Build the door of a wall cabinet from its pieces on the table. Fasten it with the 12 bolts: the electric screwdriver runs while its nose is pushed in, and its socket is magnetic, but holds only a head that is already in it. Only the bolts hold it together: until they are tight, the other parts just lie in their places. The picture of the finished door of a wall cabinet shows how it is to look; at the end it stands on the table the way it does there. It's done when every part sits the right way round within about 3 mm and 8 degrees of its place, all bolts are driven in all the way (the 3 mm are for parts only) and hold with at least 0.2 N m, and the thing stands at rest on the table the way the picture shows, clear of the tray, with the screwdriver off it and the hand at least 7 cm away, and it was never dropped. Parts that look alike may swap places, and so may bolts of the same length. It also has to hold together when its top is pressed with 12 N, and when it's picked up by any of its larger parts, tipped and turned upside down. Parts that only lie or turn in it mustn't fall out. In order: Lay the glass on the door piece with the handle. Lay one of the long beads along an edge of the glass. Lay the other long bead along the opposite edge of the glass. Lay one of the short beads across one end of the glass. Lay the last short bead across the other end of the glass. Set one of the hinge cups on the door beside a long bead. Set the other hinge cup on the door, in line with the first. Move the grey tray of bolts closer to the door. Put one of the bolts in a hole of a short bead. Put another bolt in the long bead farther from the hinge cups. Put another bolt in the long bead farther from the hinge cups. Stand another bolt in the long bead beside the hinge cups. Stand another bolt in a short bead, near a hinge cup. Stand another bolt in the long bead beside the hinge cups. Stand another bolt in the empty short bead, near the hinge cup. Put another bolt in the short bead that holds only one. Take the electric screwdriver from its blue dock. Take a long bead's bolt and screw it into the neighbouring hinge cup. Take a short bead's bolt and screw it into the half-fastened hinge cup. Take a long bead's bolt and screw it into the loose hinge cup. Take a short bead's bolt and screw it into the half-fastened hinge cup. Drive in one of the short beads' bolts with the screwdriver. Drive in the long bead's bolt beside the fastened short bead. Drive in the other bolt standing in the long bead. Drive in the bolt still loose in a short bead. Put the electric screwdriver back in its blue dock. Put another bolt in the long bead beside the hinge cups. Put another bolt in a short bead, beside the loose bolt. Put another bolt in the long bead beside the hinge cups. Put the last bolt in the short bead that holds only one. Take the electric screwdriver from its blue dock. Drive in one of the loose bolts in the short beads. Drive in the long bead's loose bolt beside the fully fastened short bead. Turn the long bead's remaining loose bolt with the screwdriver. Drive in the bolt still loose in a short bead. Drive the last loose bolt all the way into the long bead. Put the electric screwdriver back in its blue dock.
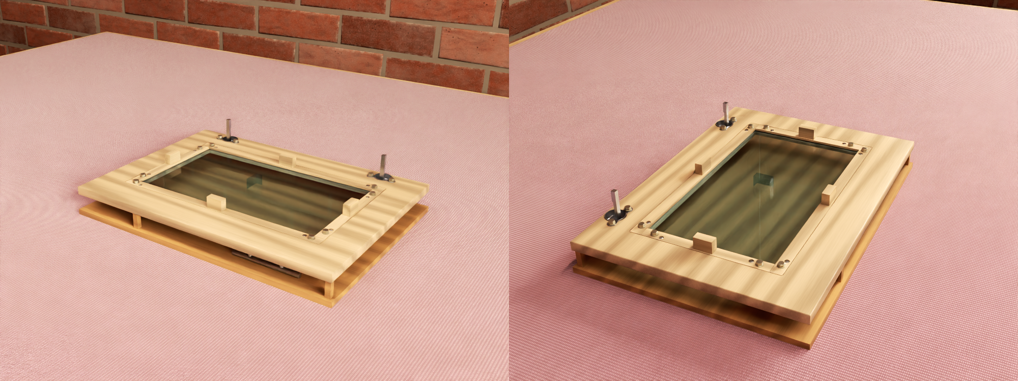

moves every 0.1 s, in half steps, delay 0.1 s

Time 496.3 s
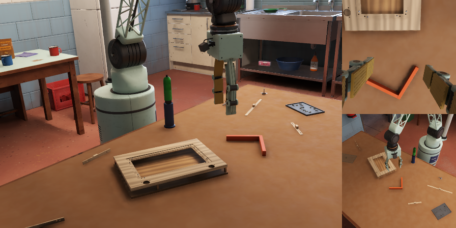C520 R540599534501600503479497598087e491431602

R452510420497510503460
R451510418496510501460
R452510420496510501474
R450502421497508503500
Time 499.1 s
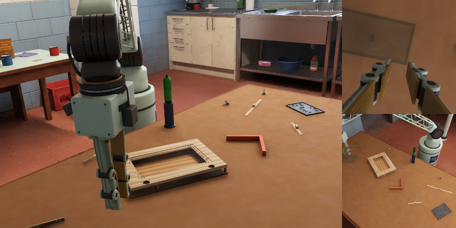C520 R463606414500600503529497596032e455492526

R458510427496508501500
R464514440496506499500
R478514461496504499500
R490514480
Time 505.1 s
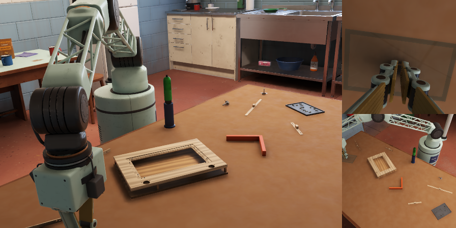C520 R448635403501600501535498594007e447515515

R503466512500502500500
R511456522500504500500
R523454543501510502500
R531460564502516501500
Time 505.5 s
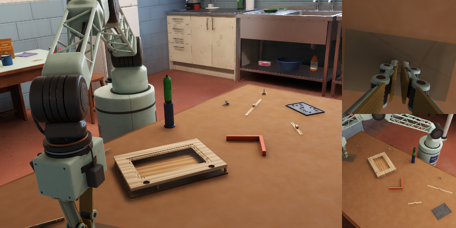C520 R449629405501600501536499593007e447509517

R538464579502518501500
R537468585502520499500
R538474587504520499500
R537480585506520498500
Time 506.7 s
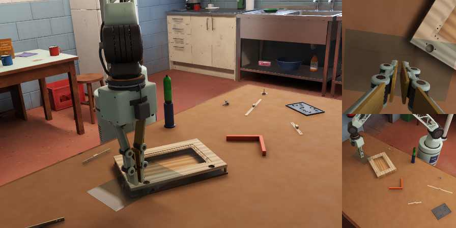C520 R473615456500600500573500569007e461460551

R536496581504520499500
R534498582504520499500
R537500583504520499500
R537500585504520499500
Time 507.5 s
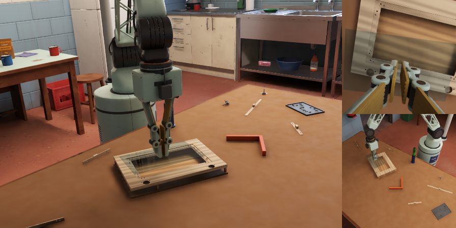C520 R489615492500600499590500543007e470444572

R515516535506508498500
R509512516504504499500
R504508505
R501502502
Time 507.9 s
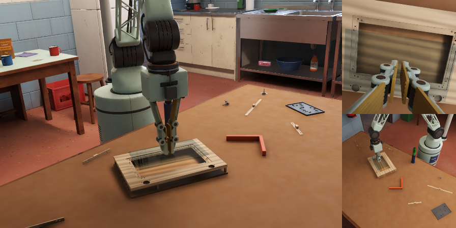C520 R493619501500600501593499536007e472443573

hold
hold
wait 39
R501502502
R500508506498500501500
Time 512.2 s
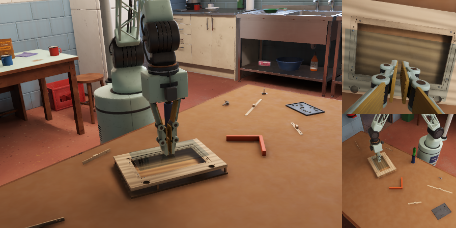C520 R493619501501600501593499536007e472443573

R499512511496500501500
R498516513496500501500
R498518513497500503500
R500520513497500503500
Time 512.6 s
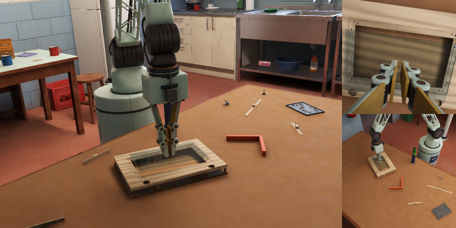C520 R492622503500600499593501536007e473443573

R499518511497500503500
R498514507
R499510502
R500506500
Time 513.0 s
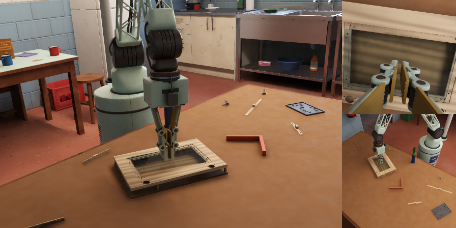C520 R492626505498600497593503536007e474444572

R501504502
R501502504
R502500508
R503500510
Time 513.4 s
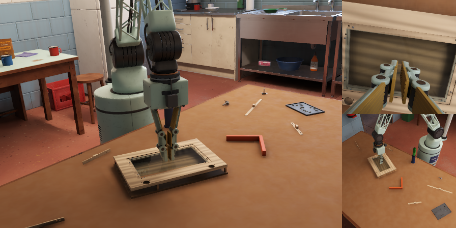C520 R492627506499600497593502536007e475444572

R502500508
R501502504502500501500
R501504502504500501500
R502506501504500499500
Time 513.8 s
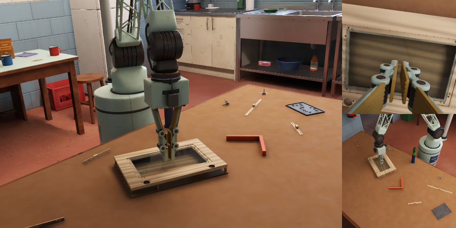C520 R492627507498600497593503536007e475444572

R502506499503500497500
R502504499501500496500
R500506500501500496500
R501504502
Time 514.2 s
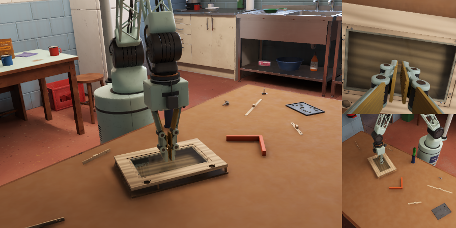C520 R493628506499600500593501536007e474445571

R500504500501500498500
hold
R502504499
R501504498
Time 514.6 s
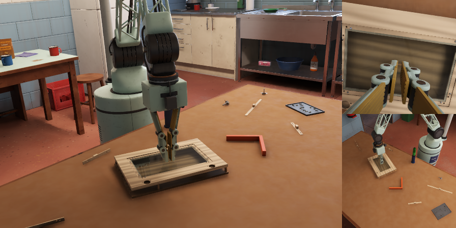C520 R493628506501600501593499537007e473445570

hold
R503504495502502499500
hold
R501504498
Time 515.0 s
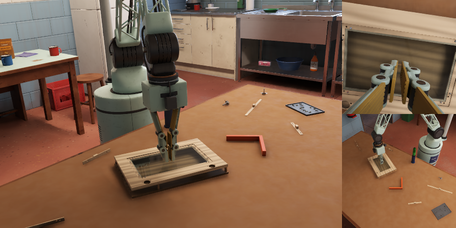C520 R493628506501600501593499536007e474446570

R500504500
R501504502
R499504504
hold
R499504504
R501506502501500502500
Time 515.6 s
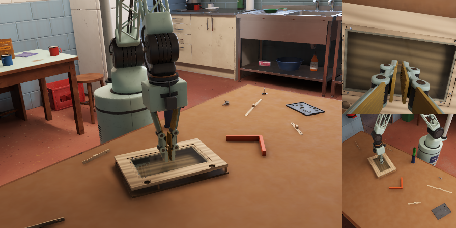C520 R493628506501600501593499536007e474445570

hold
hold
hold
hold
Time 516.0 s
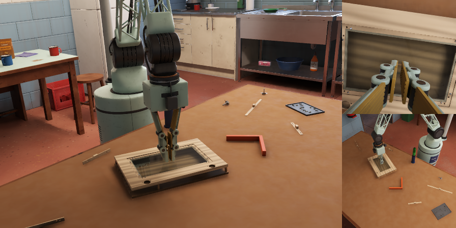C520 R493628506500600501593500536007e474445570

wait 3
R499504502
R499500502500500500514
R499500502500500500513
hold
hold
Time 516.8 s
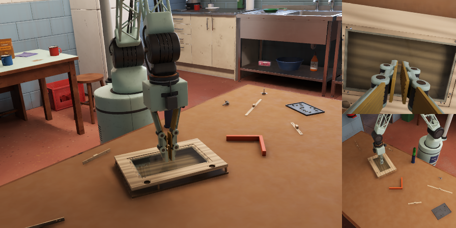C520 R493628507500600500593500536021e474445571

hold
R499496498
R500492500
R500484500
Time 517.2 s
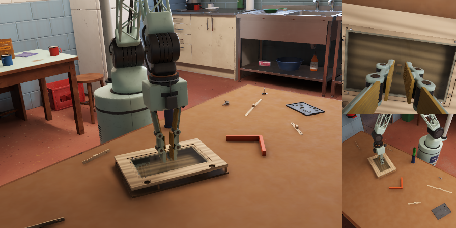C520 R492627507500600501593500536020e474445571

R501474502
R500474500
R499480498
R499492498
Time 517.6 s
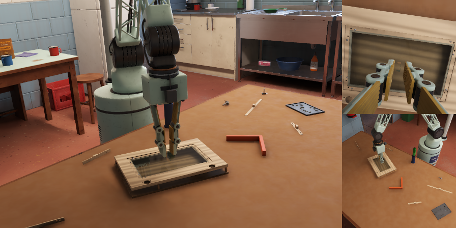C520 R493623507500600500593500536020e473443574

R500496500
hold
hold
hold
hold
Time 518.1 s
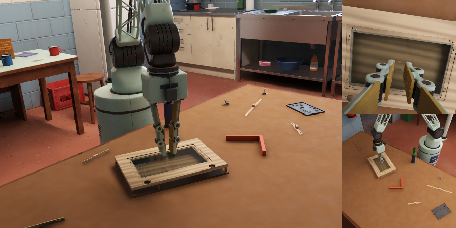C520 R492622507500600501593500536020e473442575

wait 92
R500498500
R500490500
R495480497500500500512
R486470487
R471470473
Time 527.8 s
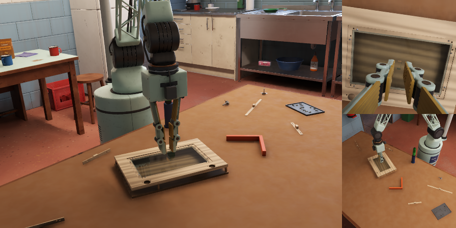C520 R492619506500600500593500536021e471440577

R451482454
R437494441
R431502437
R433504441
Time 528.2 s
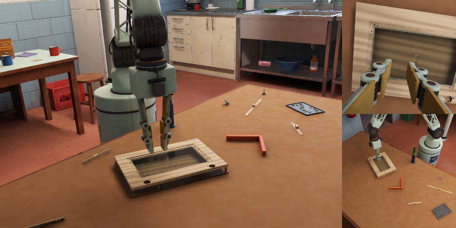C520 R483615498501600501593499536032e466441574

R434506438498498501500
R434504438
R433502436
R430500437
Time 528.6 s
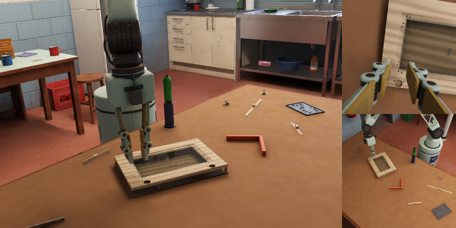C520 R468616484502600502593498537032e457446566

R425500436
R423502435
R423502435499498502500
R423504437
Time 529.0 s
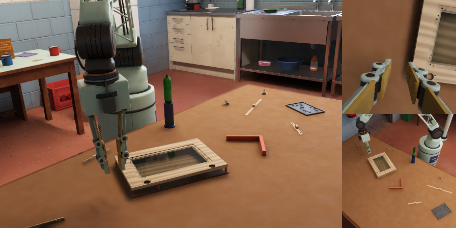C520 R452616471502600502593497537032e449452558

R425504436
R427504434
R430504437
R430504439
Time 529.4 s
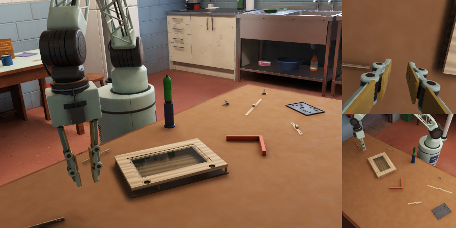C520 R436616457502600503592497538032e440461550

R428506438
R429508435497498503500
R429506435
R431504437
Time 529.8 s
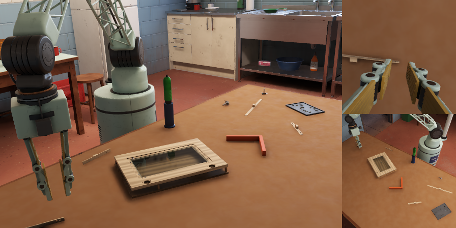C520 R419617442502600503592497539032e429473540

R430502437
R436502437
R444508445
R459512458
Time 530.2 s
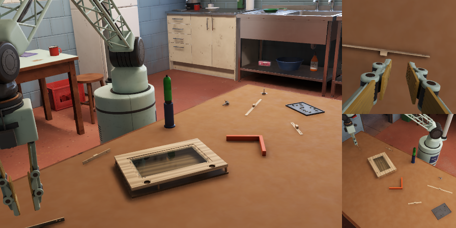C520 R404617429502600503592498539032e421485532

R477514478
R491510490496498501500
hold
hold
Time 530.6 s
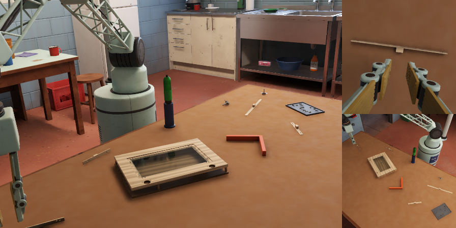C520 R399620424502600502592498540032e419489530

hold
hold
hold
hold
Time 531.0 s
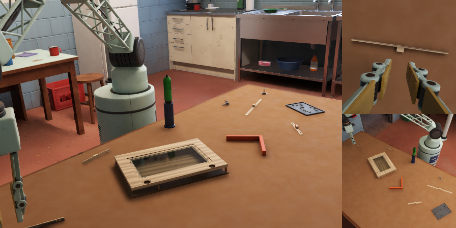C520 R400620424501600501592499540032e419488531

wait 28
R500502500
R499510504
R496524509
R493540512500502500500
R491550513
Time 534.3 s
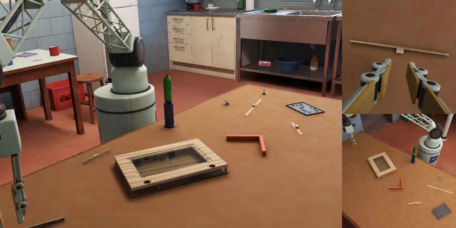C520 R399622425501600501592499540032e419489531

R493548512
R495538510
R496524507
R498514509
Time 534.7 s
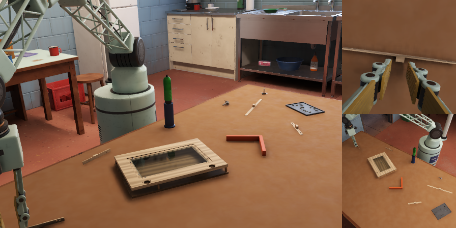C520 R398633428501600501592498539032e417491529

R497506511
R497502511
R495498510
R496500509
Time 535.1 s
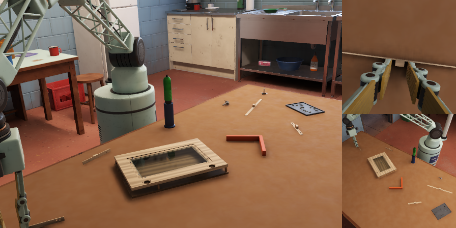C520 R397634430501600501592499539032e417490530

R496494507
R497488505
R500472500
R502460493
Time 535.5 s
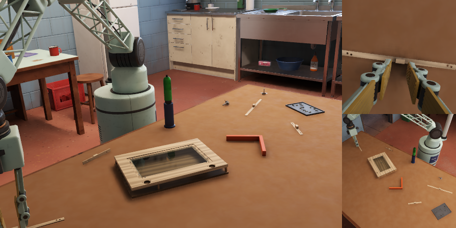C520 R396633432501600501592499539032e417488531

R505458488
R507468488
R506484492500500500500
hold
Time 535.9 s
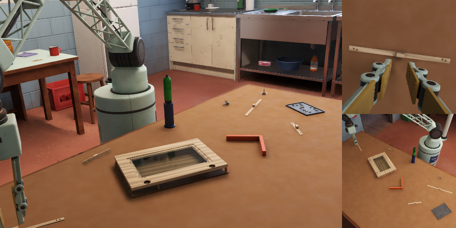C520 R397625430501600501592499539032e418486533

hold
hold
hold
hold
hold
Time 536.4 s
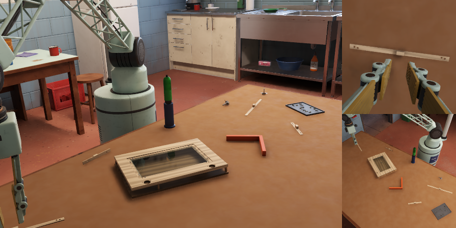C520 R397624429501600501592499539032e418486533

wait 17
R499504502
R498512507
R496524509
R497536511
R497540511
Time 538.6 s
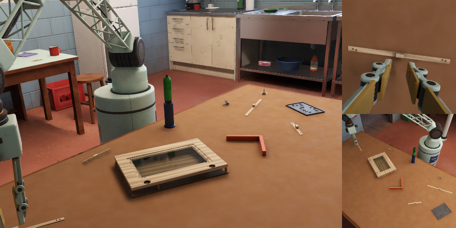C520 R397628431501600501592499539032e417487532

R498534507
R499522502
R499516502
R499508502
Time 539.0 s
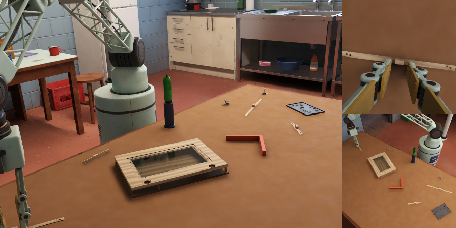C520 R396634432501600501592499539032e417489531

hold
R500500500
R500500500500500500468
hold
hold
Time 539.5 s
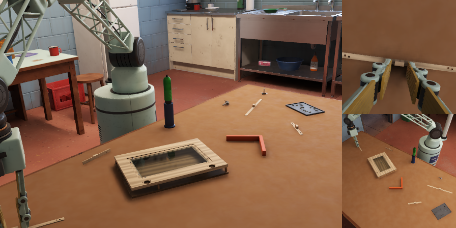C520 R396635432501600501592499539032e417489531

hold
hold
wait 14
R500498500
R500488500
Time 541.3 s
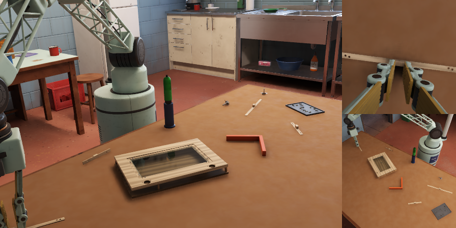C520 R396635432501600501592499539017e417489531

R502478501
R515464508
R532460516
R555460525
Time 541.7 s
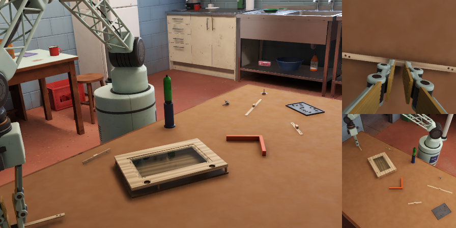C520 R397631433501600500592499539017e418486533

R572470533
R583474540
R588476543504502499500
R590478544
